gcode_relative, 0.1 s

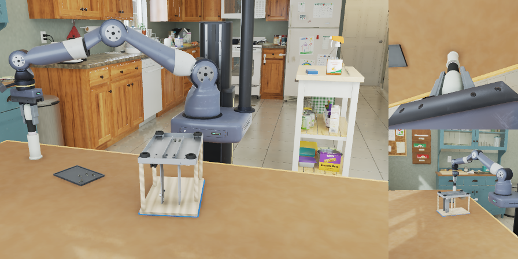R 373 -575 147, -2 1 -100, -8 -100 0, 35. Base. Camera 1422 395 484, -92 -29 -28, -30 95 0

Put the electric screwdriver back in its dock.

G91 G1 X0.2 Y0.4 Z-1.4 A0.0 B0.0 C0.0 S53.6
